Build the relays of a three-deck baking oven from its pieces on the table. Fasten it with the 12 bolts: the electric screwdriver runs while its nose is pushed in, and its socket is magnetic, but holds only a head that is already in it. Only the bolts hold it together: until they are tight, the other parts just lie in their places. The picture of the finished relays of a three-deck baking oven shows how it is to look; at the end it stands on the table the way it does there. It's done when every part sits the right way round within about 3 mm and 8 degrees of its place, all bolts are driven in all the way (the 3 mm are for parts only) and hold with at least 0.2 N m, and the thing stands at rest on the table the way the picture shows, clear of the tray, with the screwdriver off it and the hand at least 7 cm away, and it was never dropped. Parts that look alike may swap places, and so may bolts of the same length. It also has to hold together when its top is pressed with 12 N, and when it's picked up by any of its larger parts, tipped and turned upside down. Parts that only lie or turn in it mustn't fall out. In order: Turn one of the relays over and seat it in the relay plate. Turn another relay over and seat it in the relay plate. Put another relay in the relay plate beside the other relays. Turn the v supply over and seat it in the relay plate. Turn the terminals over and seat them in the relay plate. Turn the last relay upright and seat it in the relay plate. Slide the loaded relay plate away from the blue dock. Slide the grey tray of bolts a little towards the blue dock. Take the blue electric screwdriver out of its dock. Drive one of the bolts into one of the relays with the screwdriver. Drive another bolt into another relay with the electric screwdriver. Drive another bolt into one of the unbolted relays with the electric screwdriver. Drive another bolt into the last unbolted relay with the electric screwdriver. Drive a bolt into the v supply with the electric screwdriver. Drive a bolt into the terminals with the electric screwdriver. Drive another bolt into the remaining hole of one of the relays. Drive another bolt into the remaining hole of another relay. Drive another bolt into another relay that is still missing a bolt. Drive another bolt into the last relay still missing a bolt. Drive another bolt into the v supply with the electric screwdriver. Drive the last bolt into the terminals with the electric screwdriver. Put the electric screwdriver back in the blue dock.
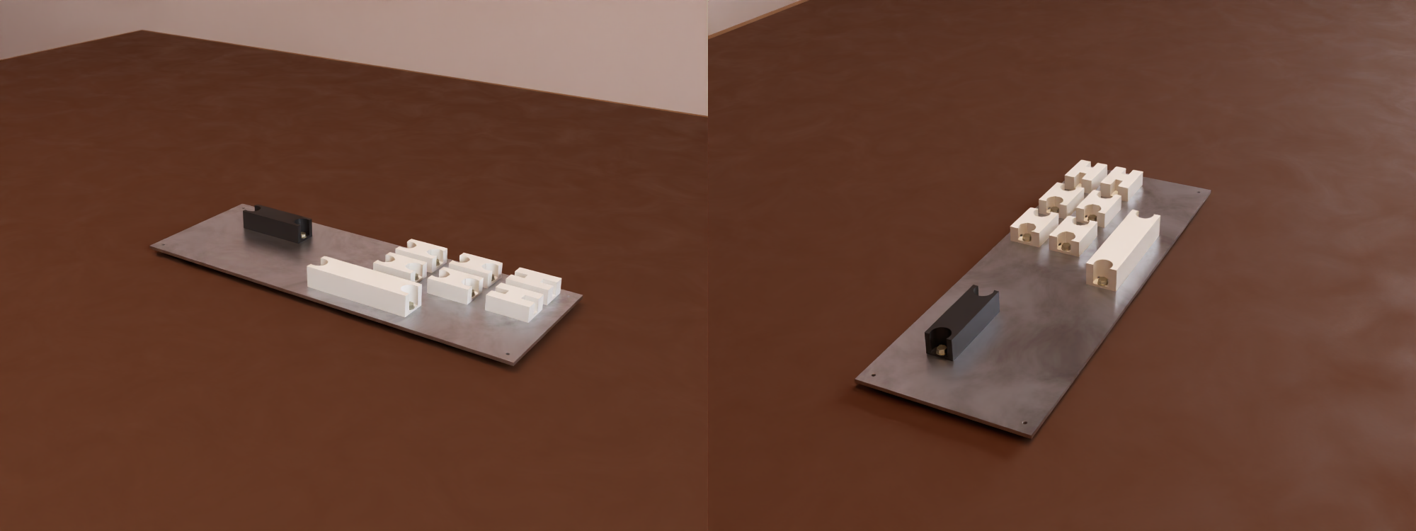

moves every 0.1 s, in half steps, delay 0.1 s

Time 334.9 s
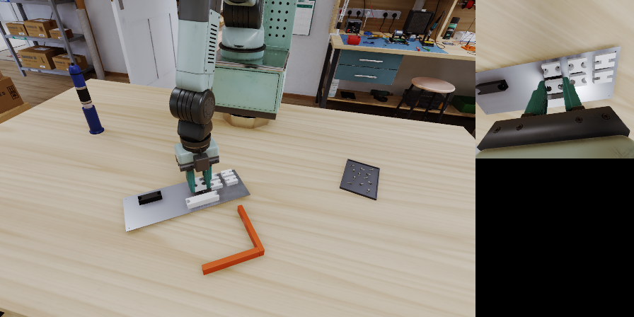C538 R479617368500600499592501540031e490483399

R500510500
R501510502
R500510500
R500508500
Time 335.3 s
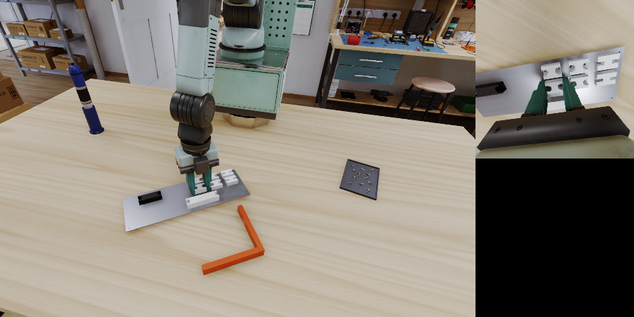C538 R479619368500600499592501540031e490484399

R500508500
hold
R500500500
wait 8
R500500500500500500515
R500500500500500500503
hold
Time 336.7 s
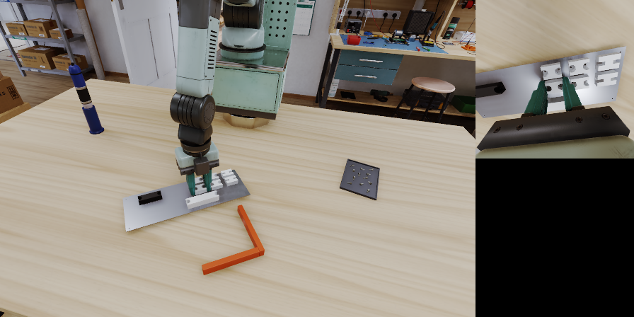C538 R479619368500600499592501540031e490485398

hold
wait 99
R500498500
R500476500
R501452502500498500505
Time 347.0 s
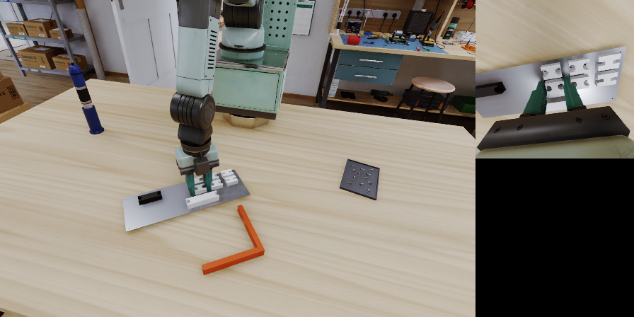C538 R479619368500600499592501540034e490485398

R503446497500490500500
R508452490500480500512
R511468487502470499500
R511484487502464499507
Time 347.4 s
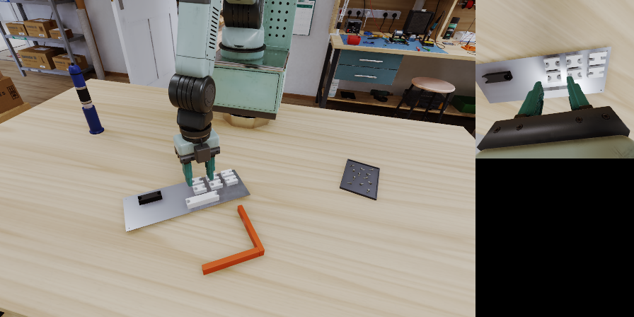C538 R480608367500600499588501547046e491477403

R511494487500464500500
R510498485500464500506
R511500487500464500500
R511500489500462500505
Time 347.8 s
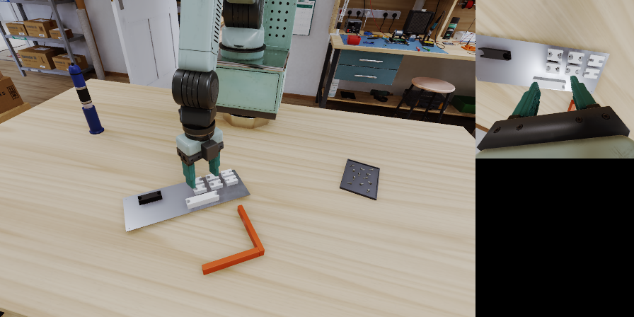C538 R483606364500600500572500569059e491476403

R512500493500462500500
R512502497500464500504
R515502502500464500500
R514502507500464500500
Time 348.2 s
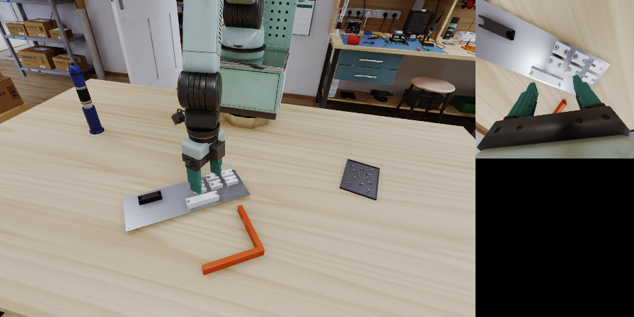C538 R485606362500600500550500587068e490477403

R515500510500464500500
R516500514500464500504
R517500518500464500500
R518500520500464500500
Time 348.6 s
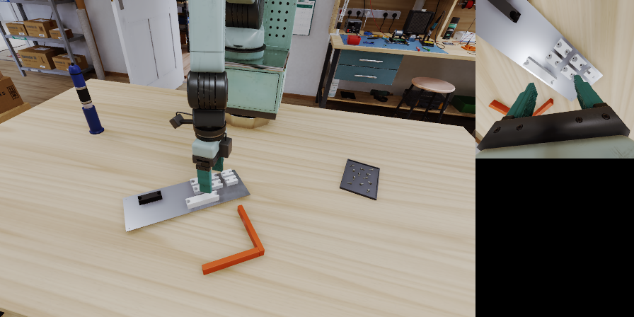C538 R488606365500600500524500597072e489476404

R517502526500464500500
R518502530500464500500
R521502532500464500500
R519502532500464500500
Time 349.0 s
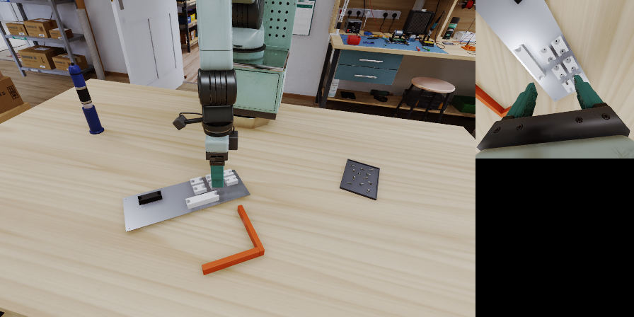C538 R492607370500600500496500600072e490474405

R519502534500464500500
R519502532500466500500
R515512527500472500500
R510522520500480500500
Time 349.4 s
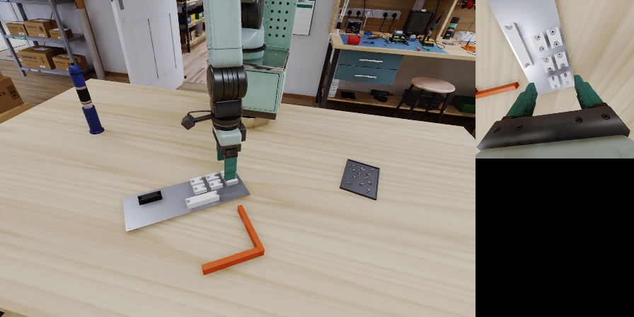C538 R497607378500600500469500595072e492472406

R505516511502488499500
hold
R500500500500500500500
hold
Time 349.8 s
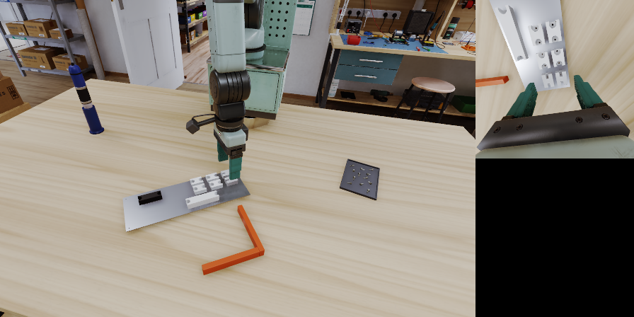C538 R498610380500600500460500592072e492474405

hold
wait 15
R500502500
R502514501
R502532501
